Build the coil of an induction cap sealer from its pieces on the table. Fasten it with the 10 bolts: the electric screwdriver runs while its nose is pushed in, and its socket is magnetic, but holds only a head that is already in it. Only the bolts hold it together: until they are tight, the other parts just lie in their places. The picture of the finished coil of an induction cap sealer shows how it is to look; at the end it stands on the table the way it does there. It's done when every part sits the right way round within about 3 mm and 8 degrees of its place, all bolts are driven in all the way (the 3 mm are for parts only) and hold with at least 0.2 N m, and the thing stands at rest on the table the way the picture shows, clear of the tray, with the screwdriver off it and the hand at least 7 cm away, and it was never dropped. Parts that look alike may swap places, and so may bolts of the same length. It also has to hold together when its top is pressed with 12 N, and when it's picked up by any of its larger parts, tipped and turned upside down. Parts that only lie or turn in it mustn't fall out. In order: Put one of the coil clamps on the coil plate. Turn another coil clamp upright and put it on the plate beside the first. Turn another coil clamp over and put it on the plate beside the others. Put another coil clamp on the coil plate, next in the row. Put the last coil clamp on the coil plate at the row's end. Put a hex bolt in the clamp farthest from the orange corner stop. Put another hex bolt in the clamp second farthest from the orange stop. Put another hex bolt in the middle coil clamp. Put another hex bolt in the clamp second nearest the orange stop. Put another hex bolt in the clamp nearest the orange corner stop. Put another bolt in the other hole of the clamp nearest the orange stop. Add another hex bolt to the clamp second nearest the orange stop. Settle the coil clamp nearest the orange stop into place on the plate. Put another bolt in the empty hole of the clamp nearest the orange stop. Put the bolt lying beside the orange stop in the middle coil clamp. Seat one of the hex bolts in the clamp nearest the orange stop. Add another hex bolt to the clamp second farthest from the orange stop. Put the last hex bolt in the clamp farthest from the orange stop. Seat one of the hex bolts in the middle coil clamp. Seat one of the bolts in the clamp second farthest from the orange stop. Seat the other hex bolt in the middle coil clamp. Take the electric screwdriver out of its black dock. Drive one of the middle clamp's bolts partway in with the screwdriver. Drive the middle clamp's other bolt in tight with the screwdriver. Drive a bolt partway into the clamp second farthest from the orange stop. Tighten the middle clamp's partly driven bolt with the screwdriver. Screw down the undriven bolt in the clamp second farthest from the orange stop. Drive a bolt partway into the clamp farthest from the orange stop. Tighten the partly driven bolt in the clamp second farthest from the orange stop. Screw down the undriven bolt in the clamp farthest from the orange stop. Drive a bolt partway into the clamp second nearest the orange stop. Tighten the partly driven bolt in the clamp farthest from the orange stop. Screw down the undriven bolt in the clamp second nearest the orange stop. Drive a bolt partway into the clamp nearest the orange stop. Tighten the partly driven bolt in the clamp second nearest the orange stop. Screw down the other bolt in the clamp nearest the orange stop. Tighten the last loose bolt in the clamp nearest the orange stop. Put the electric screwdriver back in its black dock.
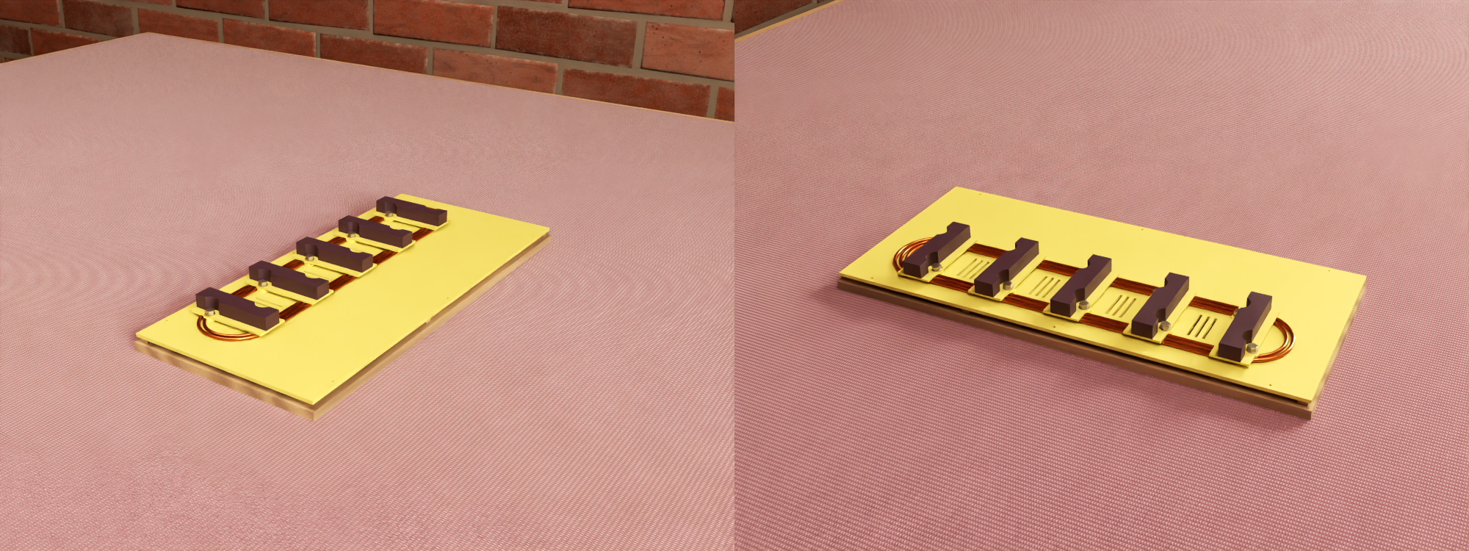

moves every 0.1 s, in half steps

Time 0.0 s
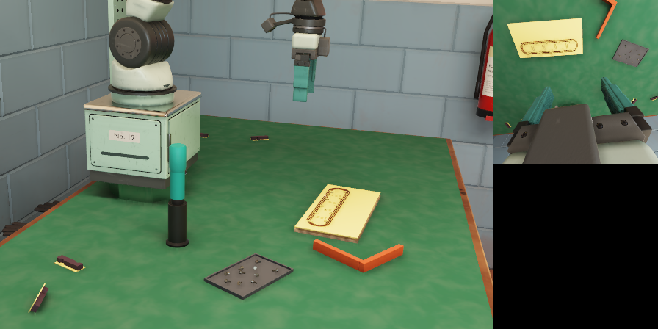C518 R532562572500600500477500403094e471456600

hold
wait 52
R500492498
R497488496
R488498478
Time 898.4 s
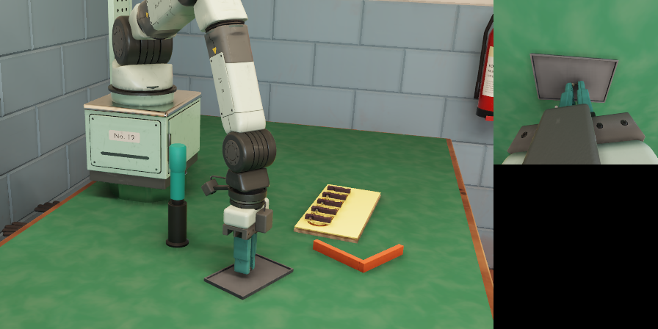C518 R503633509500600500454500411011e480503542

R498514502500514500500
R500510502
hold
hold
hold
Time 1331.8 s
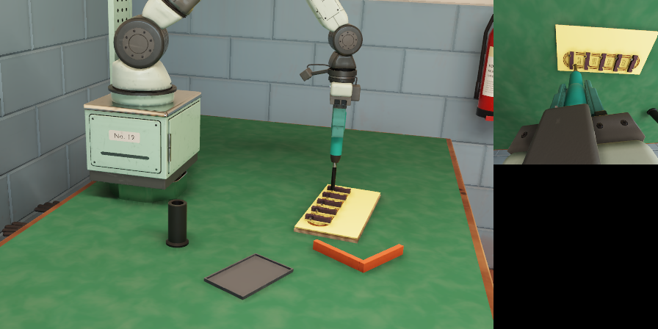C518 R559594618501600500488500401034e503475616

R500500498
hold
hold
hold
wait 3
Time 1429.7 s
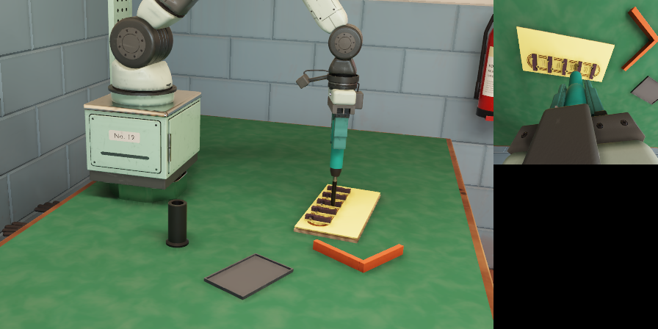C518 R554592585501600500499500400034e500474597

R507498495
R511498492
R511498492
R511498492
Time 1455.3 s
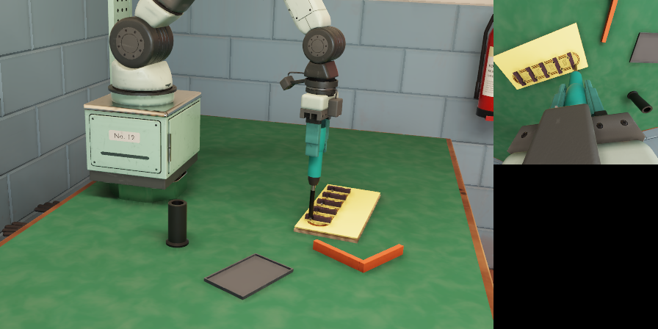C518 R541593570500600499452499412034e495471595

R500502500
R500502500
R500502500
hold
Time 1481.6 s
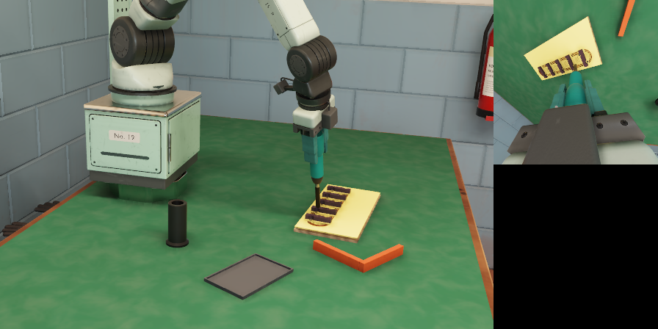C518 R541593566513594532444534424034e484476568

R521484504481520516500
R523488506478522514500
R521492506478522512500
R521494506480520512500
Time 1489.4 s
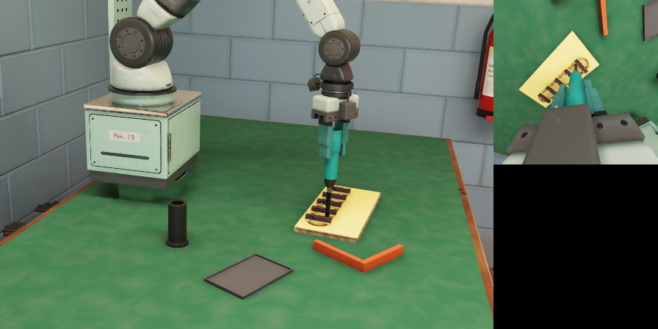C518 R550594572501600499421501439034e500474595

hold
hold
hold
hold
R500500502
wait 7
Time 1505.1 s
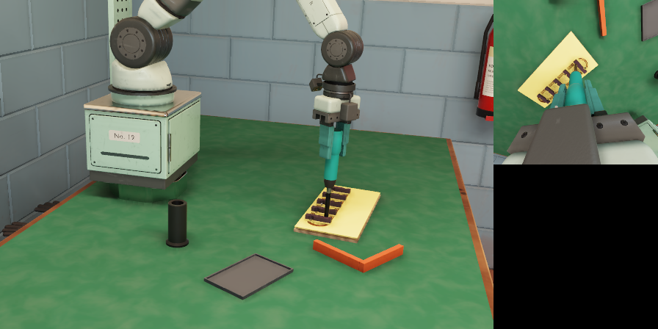C518 R550594571499600500421499439034e501475596

hold
hold
hold
hold
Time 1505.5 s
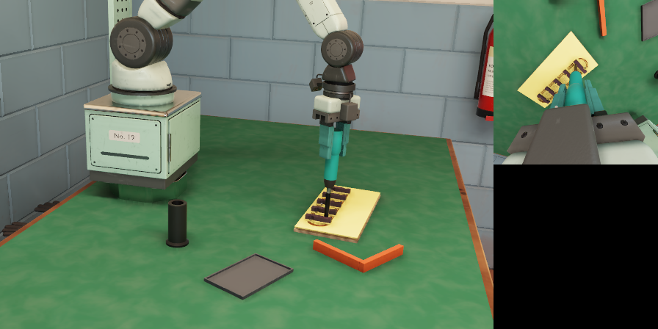C518 R550594571499600500421499439034e501475596

R500504500
R500504500
R500506500
hold
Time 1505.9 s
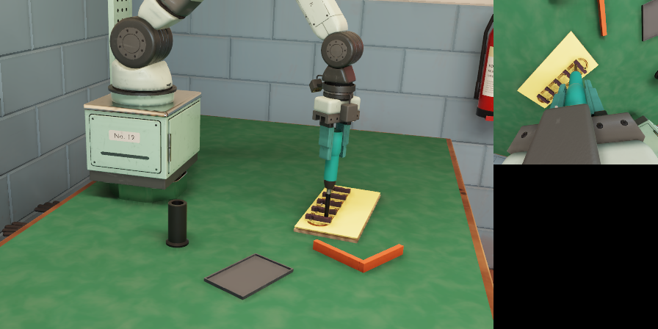C518 R550595571499600500421499439034e501476596

R500506500
hold
R500506500
hold
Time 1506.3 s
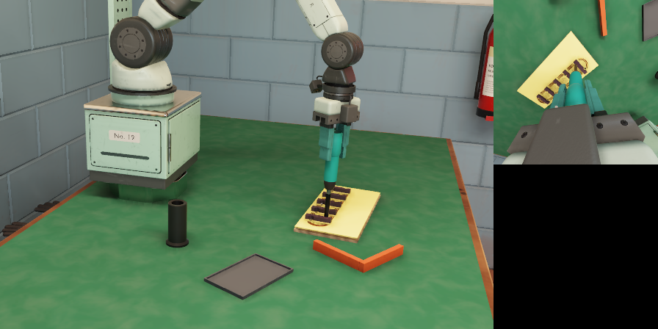C518 R550595571499600500421499439034e502476596

R500506500
hold
R500506500
hold
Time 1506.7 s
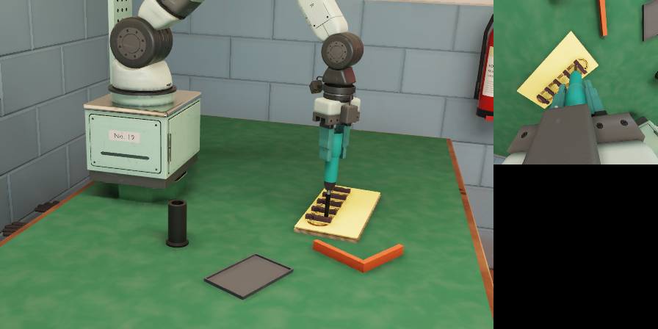C518 R550596571499600500421499439034e502476596

R500506500
hold
R500506500
hold
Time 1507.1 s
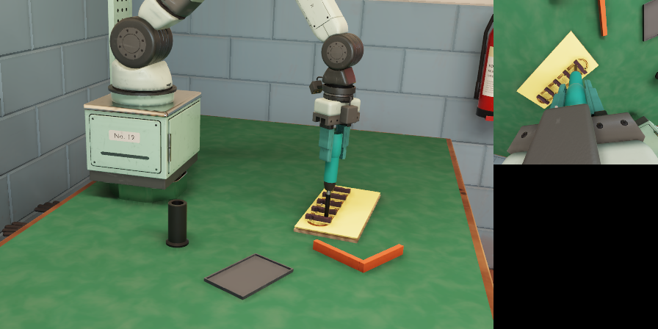C518 R550596571499600500421499439034e502476596

R500506500
hold
R500506500
hold
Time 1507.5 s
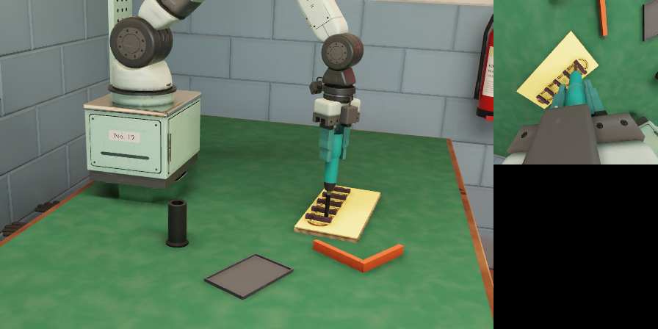C518 R550596571499600500421499439034e502476596

R500506500
hold
R500506500
hold
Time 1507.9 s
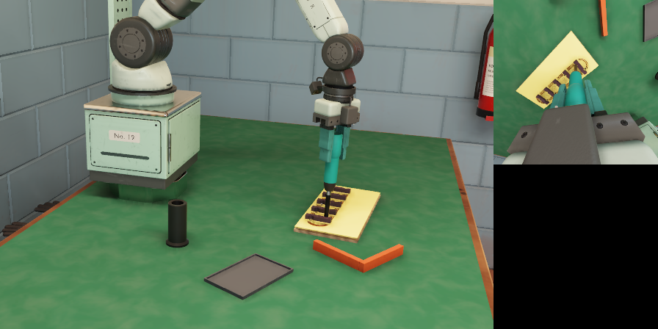C518 R550596571499600500421499438034e502477596

R500506500
hold
hold
hold
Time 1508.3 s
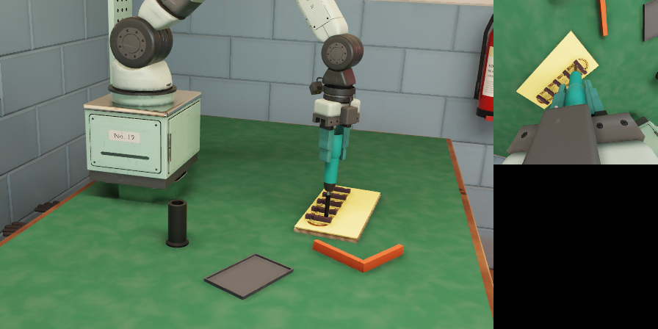C518 R550596571499600500421499439034e502477596

R500508500
hold
R500506500
hold
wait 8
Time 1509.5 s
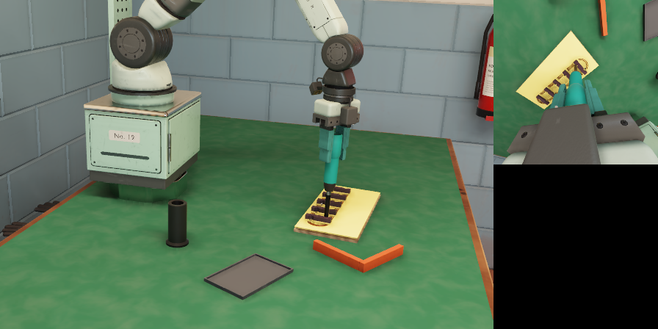C518 R550596571499600500421499439034e502477596

R500500500
R500496500
hold
hold
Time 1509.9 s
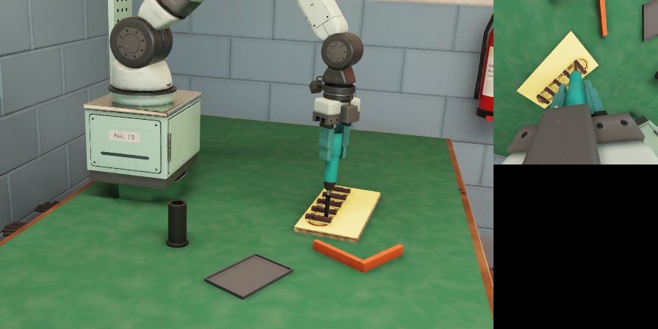C518 R550596571499600500421499439034e502476596

R500502500
hold
Re503502506
hold
hold
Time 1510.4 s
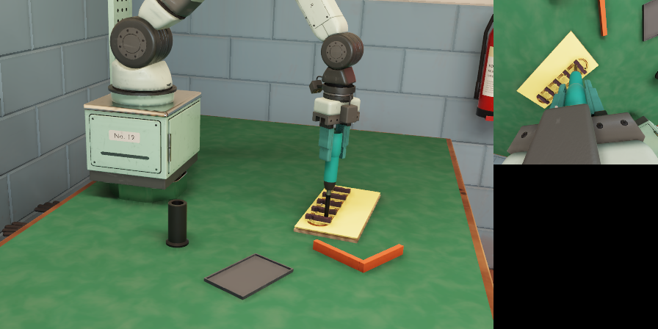C518 R550596571499600500421499439034e502476597

hold
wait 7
R499502504497500496500
R499502508493500497500
R502502510492500499500
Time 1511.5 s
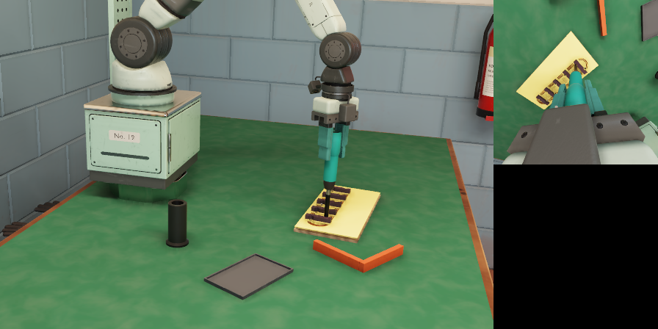C518 R550596573499600496421497439034e502476599

R505502513492500501500
R505504517489500504500
R508504519487500505500
R508504519487500505500
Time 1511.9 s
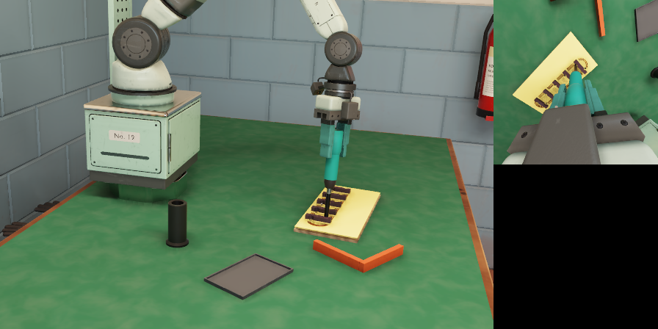C518 R551596576496599487421489440034e504477607

R508504521485500505500
R508506521485500505500
R508506521485500505500
R506508523485500505500
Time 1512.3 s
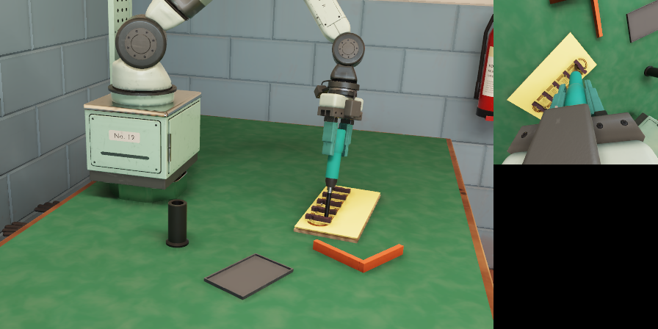C518 R553597581491596474422477442034e507480619

R506508523485500505500
R506508519487500506500
R505510517487500506500
R505508517489500504500
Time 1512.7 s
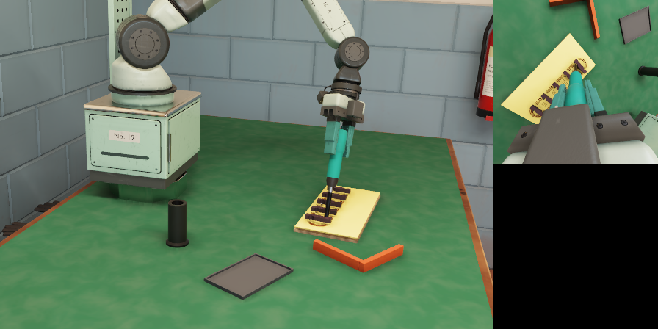C518 R554598585487592463423467445034e510485630

R505506515489500504500
R504504511493500503500
R504502509494500503500
hold
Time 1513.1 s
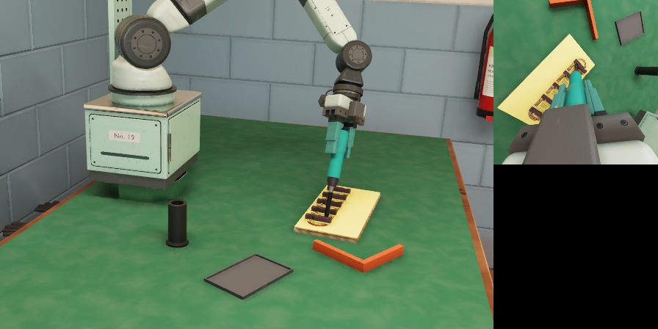C518 R555599587485589457424462448034e511488636

R501498504498500500500
R501494504
R501486504502500500500
R500476500506500499500
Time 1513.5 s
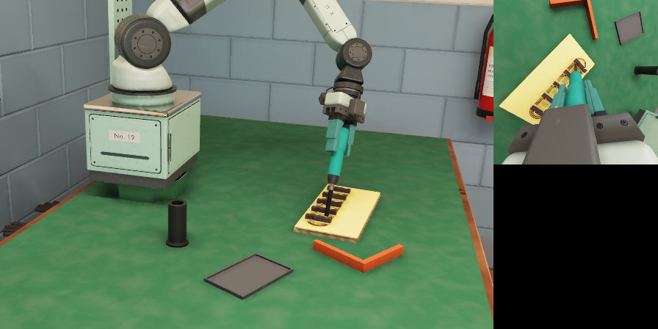C518 R555597588485590458424463447034e511488636

R487472486515502495500
R471472467524502489500
R461476452532502488500
R458482449534502488500
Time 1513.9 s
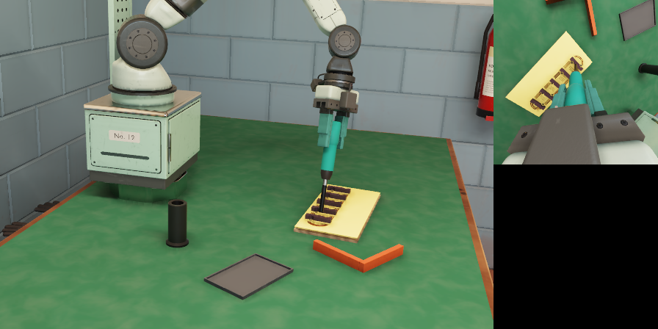C518 R549592580492597477421480442034e505477622

R458490449534500488500
R458498449532498488500
R466502458524498489500
R482506479513498495500
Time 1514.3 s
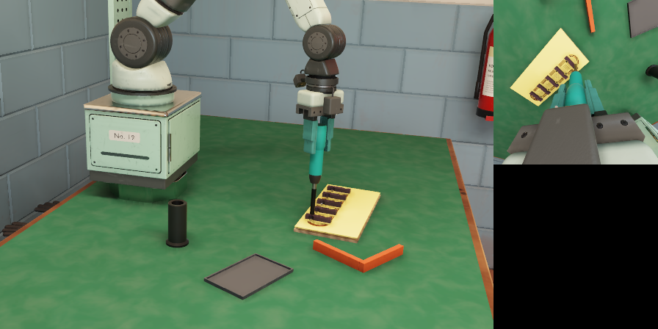C518 R541592571501600498420499439034e496470600

R493506493506500499500
hold
hold
R500498500
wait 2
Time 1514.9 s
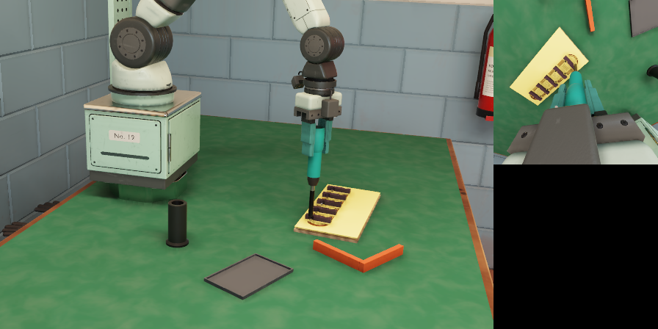C518 R540593570501600499420500440034e496471597

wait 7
R502500502
R502502502498500500500
R502504500
R500506500
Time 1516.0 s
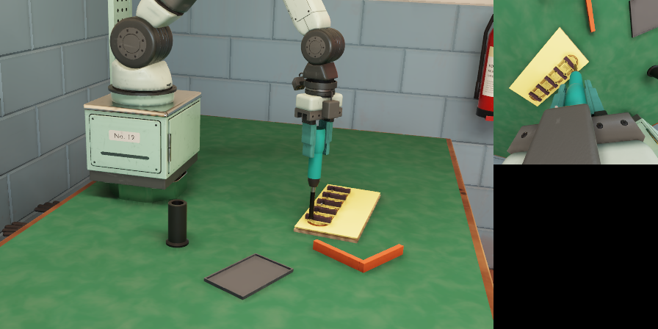C518 R541594570501600498420499439034e496471598

R500508500
R500508500
R500508500
hold
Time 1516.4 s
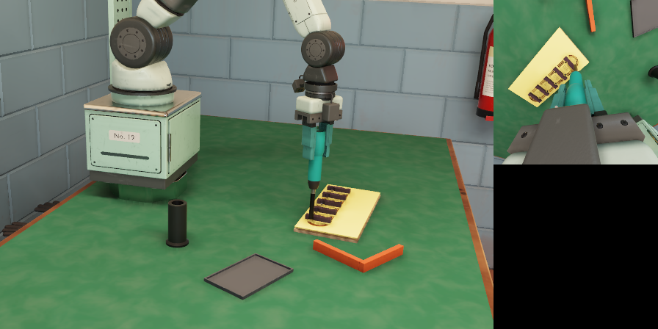C518 R541595570500600498420499440034e497472597

R498506500
R498506500
hold
R500506500
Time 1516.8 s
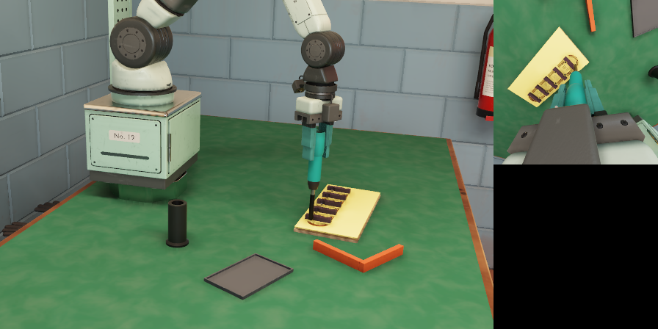C518 R540595570500600498420499440034e497472597

R500506500
R500506500
hold
R500506500
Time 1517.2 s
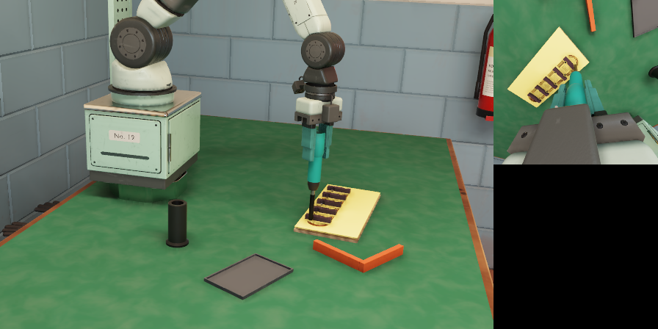C518 R540596570500600498420499440034e498472597

hold
hold
R500506500
hold
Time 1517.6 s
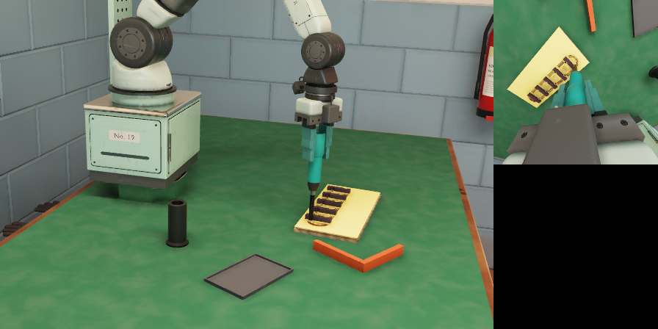C518 R541596570500600498420499440034e498472597

R500506500
hold
R498506500
hold
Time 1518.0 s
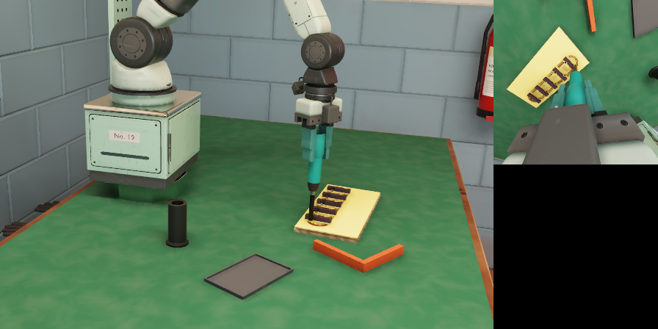C518 R540596570501600498421499439034e498472597

R500506500
hold
R500508500
R500506500
R500498500
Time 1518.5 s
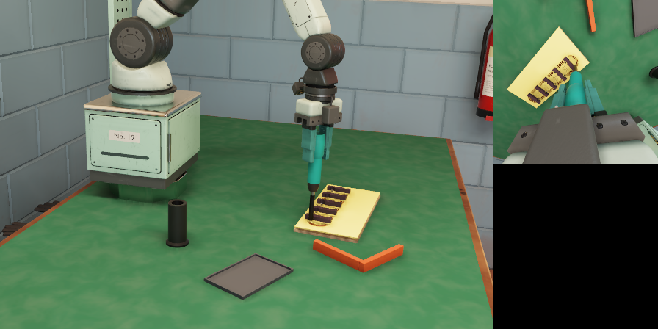C518 R541596570500600498420499439034e498473597

R500496500
hold
hold
hold
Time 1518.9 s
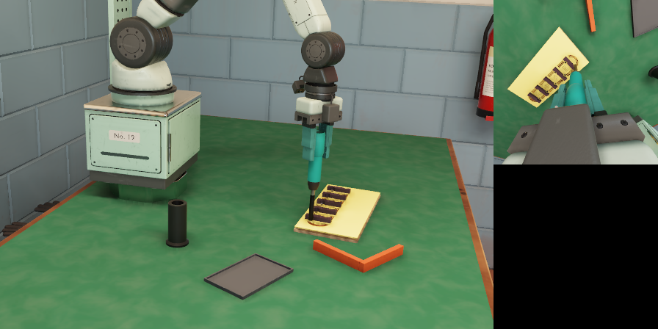C518 R541595570500600498420499439034e498472597

hold
hold
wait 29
R498502498502500498500
R497502494504500497500
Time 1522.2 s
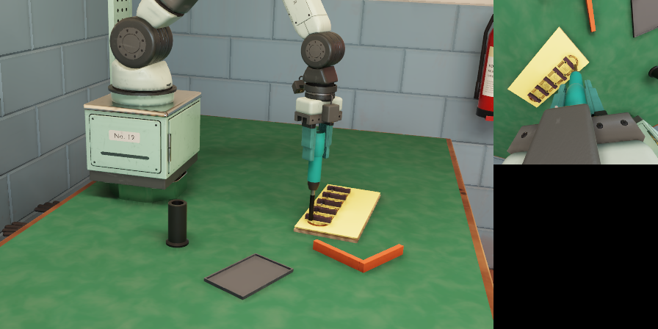C518 R540595570500600499420500439034e497472596

R499502492506500497500
R498502488507500497500
R495502487509500496500
R493502483511500496500
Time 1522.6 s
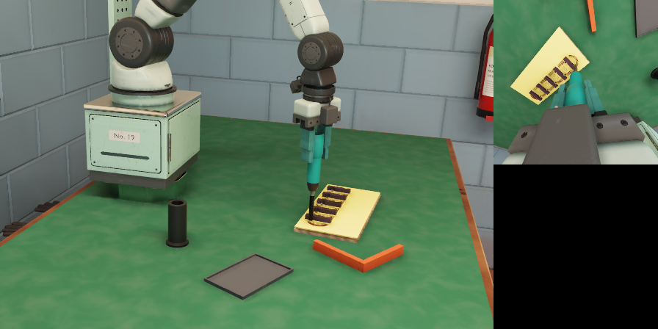C518 R540595568503600505421506440034e495472591

R492504481513500494500
R492504479515500493500
R492504479515500495500
R492506481515500495500
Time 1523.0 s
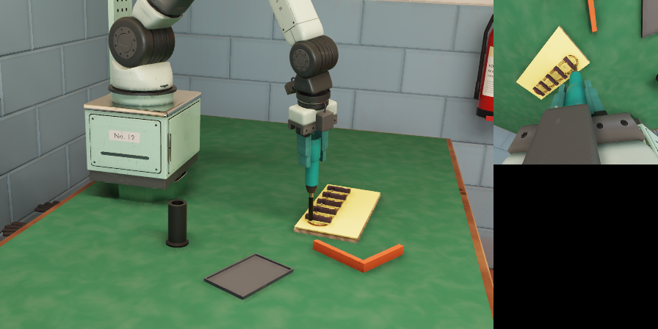C518 R538596563508598518421517441034e491474580

R492506481515500495500
R492506481515500495500
R492508481515500495500
R492508481515500493500
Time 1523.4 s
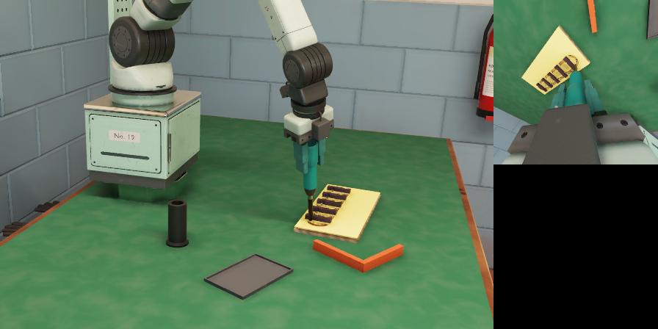C518 R536597559512595529422527443034e488477570

R492506481515500493500
R495504483513502495500
R495502487509500496500
R496500489507500497500
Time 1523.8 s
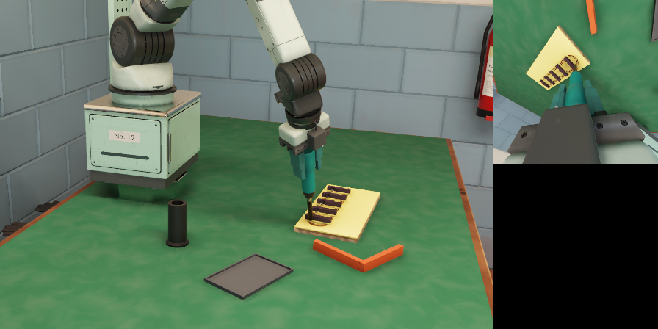C518 R535598556516591539423536447034e485481562

R497500493506500497500
R497500494
R499496496502500500500
R499492494
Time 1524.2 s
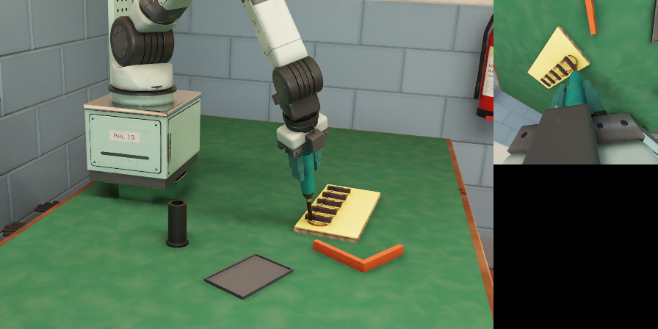C518 R534598554517589541424539448034e484482560

R497484493
R494472491
R485448483498504502500
R469426477494506503500
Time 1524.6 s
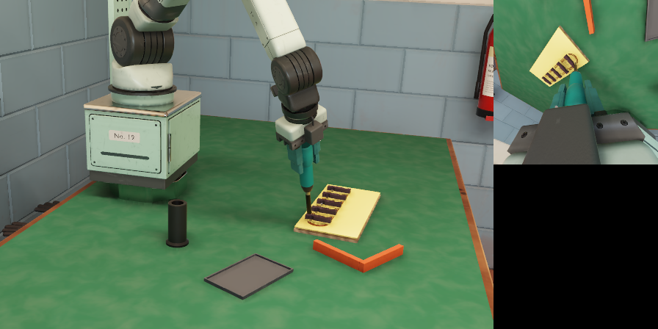C518 R533592552517590541423538449034e481478562

R451424479491508506500
R438434483489510508500
R426448485489512508500
R421462488489512508500
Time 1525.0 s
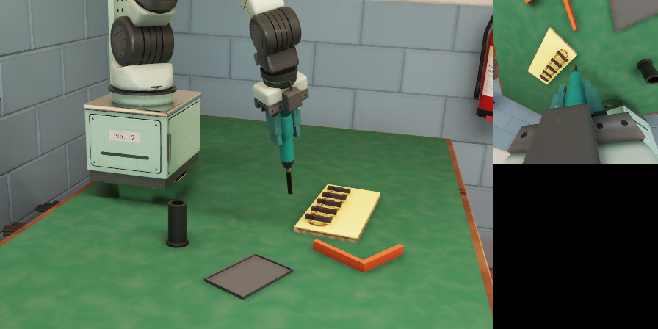C518 R520578548515593532418530452034e471466572

R416470487487510508500
R414472487485510509500
R415472489485510509500
R417472491487510508500
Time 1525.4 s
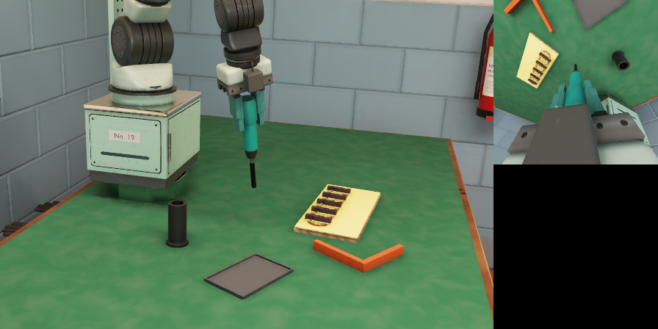C518 R503572546512597522413521456034e462458582

R419474489487510508500
R417476489485510509500
R415480491483510509500
R417488493483510509500
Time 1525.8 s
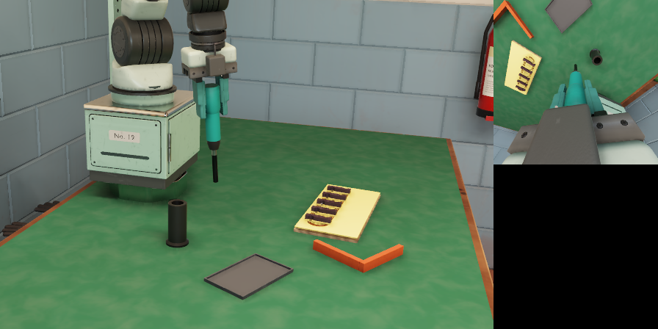C518 R485567544507599511409511461034e453453592

R426506495487510508500
R438524495489508508500
R459552497491504506500
R482576501494502503500
